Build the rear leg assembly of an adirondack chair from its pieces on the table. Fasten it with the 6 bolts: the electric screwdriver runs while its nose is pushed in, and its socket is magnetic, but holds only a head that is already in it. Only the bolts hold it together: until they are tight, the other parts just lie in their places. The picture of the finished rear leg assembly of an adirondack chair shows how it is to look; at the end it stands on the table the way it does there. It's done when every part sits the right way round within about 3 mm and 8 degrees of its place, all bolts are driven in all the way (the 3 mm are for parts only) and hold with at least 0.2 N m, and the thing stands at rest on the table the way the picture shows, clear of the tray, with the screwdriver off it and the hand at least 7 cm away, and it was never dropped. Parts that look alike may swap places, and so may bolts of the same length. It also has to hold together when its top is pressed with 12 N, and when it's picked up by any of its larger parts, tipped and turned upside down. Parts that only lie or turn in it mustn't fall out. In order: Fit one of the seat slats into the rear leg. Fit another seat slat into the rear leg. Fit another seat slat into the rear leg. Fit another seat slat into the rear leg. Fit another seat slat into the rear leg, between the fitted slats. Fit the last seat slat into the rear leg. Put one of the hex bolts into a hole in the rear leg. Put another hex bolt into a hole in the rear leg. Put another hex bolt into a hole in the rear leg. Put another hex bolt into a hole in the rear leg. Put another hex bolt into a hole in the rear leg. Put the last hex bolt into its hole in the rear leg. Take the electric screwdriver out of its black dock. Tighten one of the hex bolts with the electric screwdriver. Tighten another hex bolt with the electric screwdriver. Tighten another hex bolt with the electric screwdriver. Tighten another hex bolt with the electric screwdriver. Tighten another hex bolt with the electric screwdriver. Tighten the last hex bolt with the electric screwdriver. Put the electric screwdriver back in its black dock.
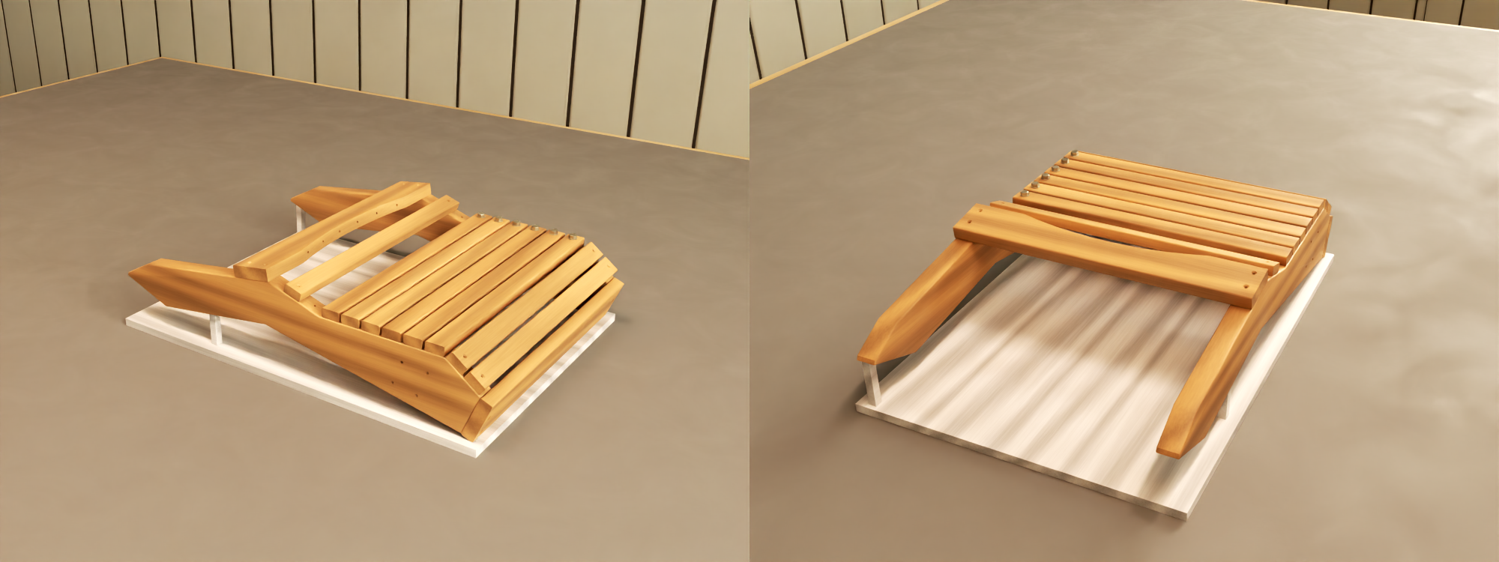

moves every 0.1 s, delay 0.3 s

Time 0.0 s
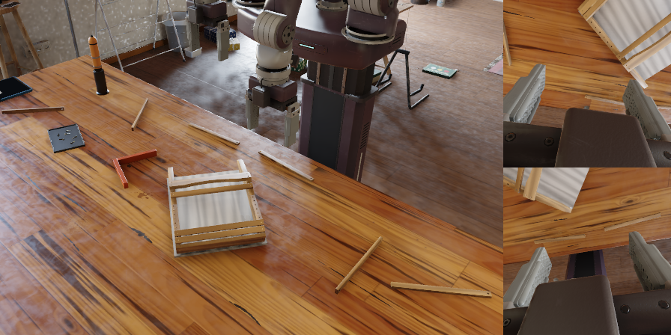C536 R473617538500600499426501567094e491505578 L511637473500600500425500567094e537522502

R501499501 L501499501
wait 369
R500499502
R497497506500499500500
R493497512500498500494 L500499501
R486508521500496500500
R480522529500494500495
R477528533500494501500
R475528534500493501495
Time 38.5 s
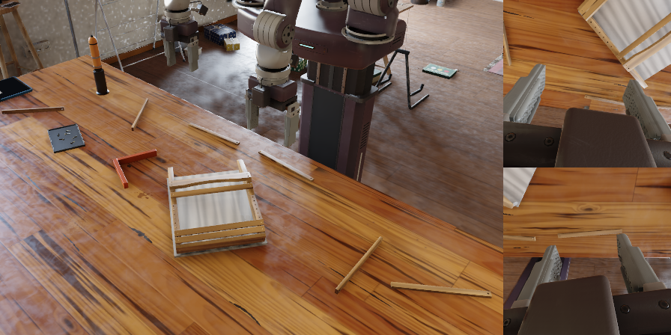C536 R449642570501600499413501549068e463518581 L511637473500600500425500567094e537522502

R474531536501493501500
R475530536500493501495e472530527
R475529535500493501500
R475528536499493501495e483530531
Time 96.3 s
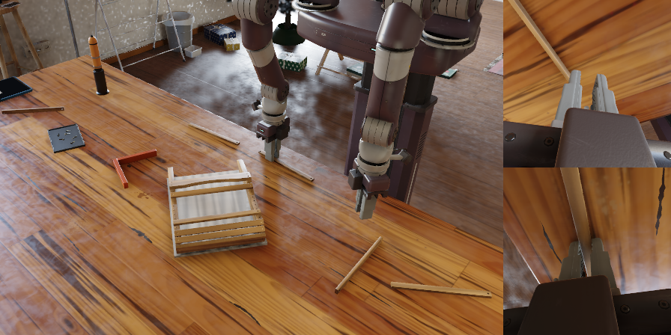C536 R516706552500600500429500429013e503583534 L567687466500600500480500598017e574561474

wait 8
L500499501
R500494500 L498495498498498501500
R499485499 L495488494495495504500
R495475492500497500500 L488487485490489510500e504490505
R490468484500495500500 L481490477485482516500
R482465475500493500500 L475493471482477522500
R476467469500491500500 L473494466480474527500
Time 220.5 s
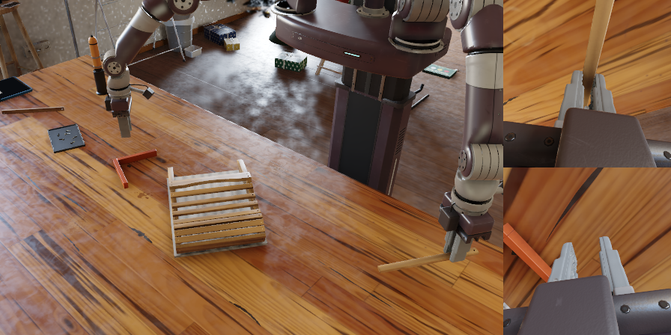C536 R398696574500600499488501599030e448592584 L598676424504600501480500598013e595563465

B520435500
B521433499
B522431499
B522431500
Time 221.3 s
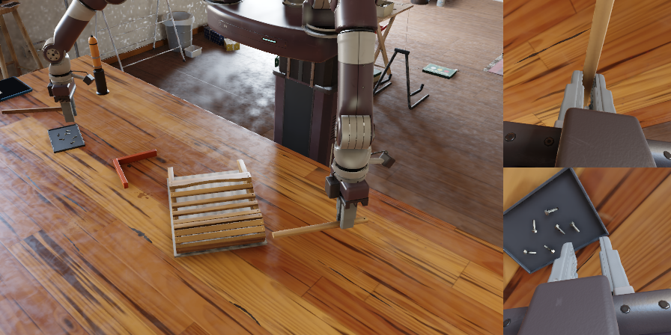C536 R345697598500600499488501599030e396592608 L544676448504600501480500598013e543563489

B517443500
B516448500
B514454500
B513460500
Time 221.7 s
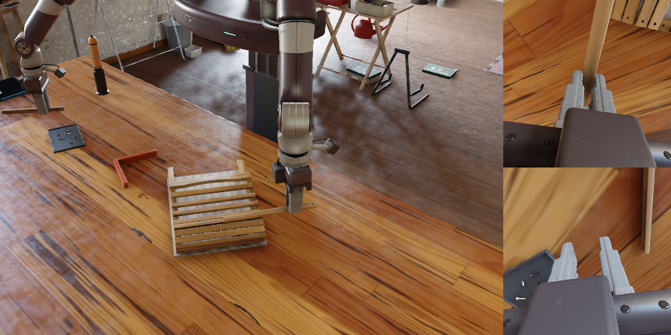C536 R319697611500600499488501599030e370592620 L519676460504600501480500598013e517563501

B511467500
B508474499
L502500500500500500500 B505481499
B503489500
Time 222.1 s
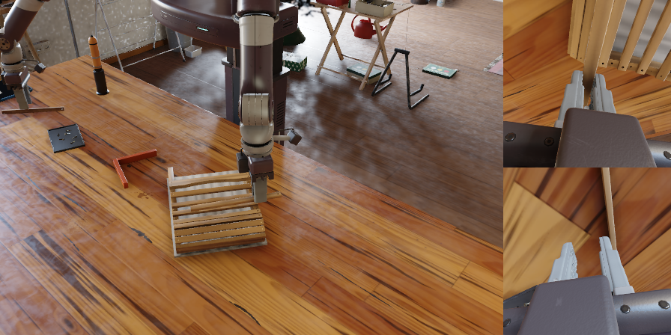C536 R301697619500600499488501599030e354592628 L500676468504600501480500598013e500563508

hold
L502500499
hold
hold
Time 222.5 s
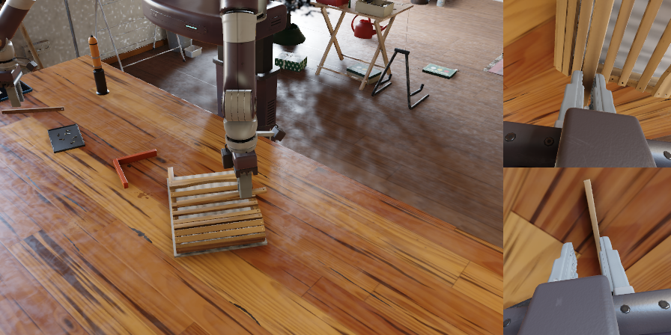C536 R297697621500600499488501599030e348592631 L497676470505600501480500598013e495563511

hold
hold
hold
hold
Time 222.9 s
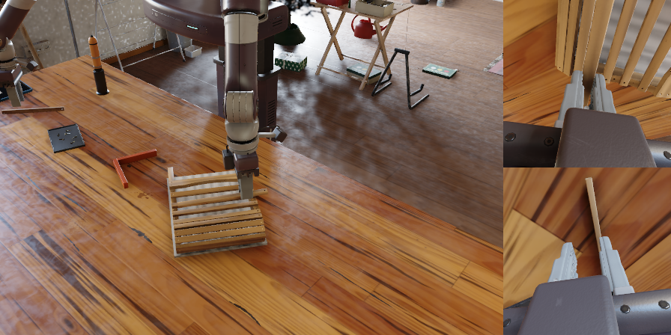C536 R298696621500600499488501599030e349592630 L497676470504600501480500598013e495563511

hold
hold
hold
hold
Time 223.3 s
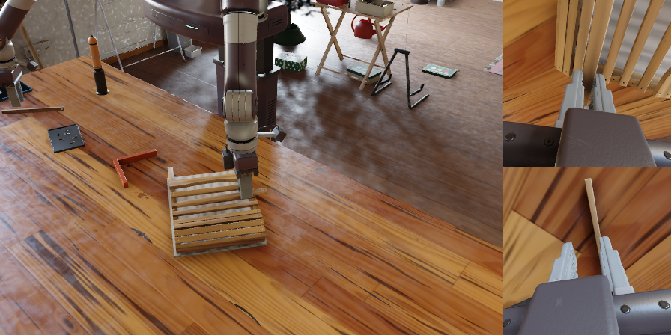C536 R298696621500600499488501599030e349592630 L497676470504600501480500598013e495563511

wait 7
R501498501 L501498501
hold
Le499503503
hold
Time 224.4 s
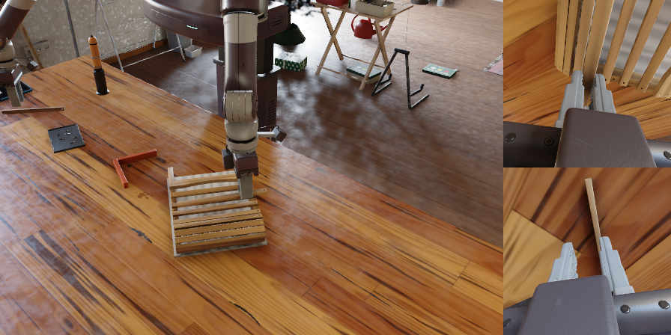C536 R298696621500600499488501599030e349592630 L497676470504600501480500598013e495562511

R500499500 L500500500
R500499500 L500500500e499504503
hold
hold
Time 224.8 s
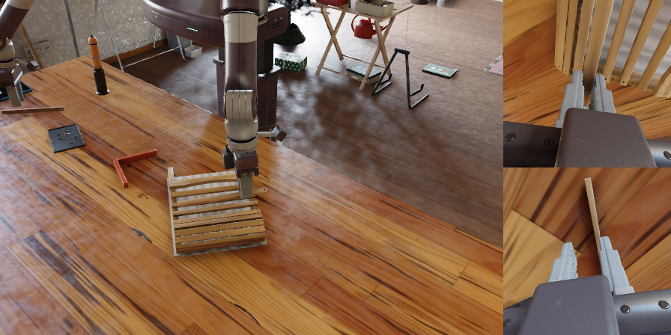C536 R298696621500600499488501599030e348592630 L497676470504600501480500598013e495563512

R500498501
hold
hold
hold
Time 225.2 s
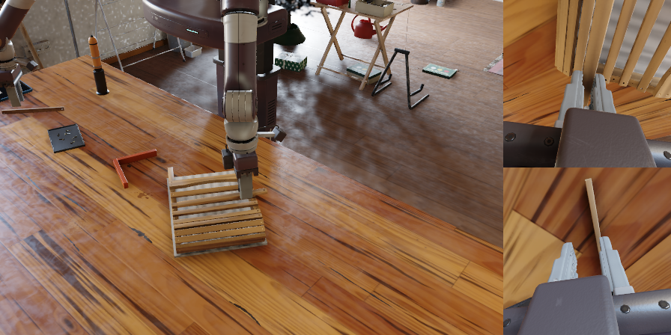C536 R298696621500600499488501599030e348592630 L497676470504600501480500598013e495564513

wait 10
R499501502 L499502502
R494506505 L496508505
R490510508 L492515509
R489511508 L490521511
R491508506500499501500 L491522510499499501500
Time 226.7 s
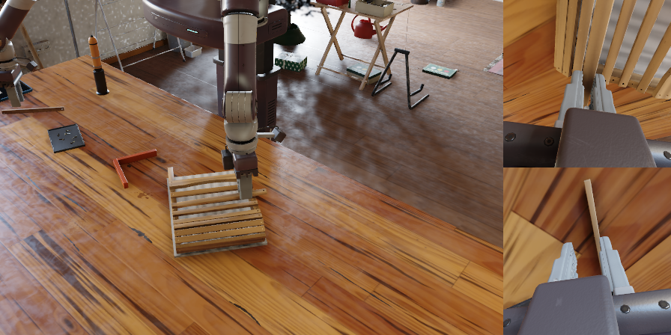C536 R297697622500600499488501599030e348595631 L496677471504600501480500598013e495565512

L494519506
R499500502 L498512502
R500498501 L501505501500500500500
hold
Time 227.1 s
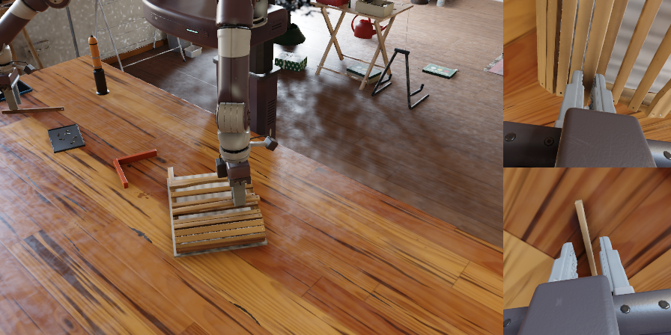C536 R293701624500600499487501599030e350604633 L492686474504600501479500598013e492571512

hold
hold
hold
hold
hold
